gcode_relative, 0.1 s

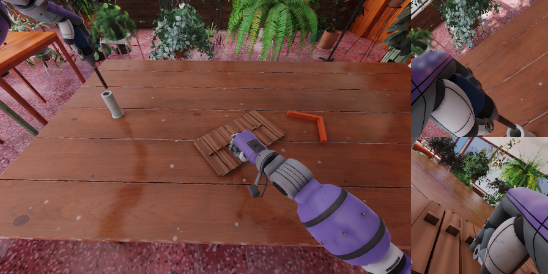R 521 32 27, 39 38 -84, 59 60 54, 0, tips 21 44 81, 18 47 124, 6 44 74, -10 40 66. L 570 533 261, 0 1 -100, -97 -26 -1, 28, tips 16 -27 124, 21 -71 125, 4 -68 125, -12 -68 122. Base. Head 17 50. Camera 179 23 479, 61 19 -77, 29 -96 0

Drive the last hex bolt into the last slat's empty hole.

T2 G91 G1 X1.5 Y-16.8 Z-3.2 A-0.1 B0.2 C-1.0 S13.0
